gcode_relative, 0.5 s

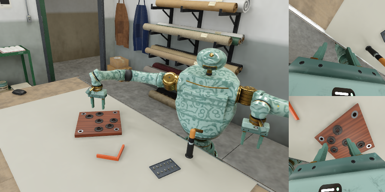R 411 -624 200, 0 0 -100, 19 -98 0, 60. L 439 281 233, 0 1 -100, 0 -100 -1, 60. Base. Camera 1447 140 863, -84 -36 -42, -41 91 4

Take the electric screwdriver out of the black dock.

T1 G91 G1 X-2.5 Y70.8 Z38.1 A-0.2 B0.0 C-1.8 S60.4
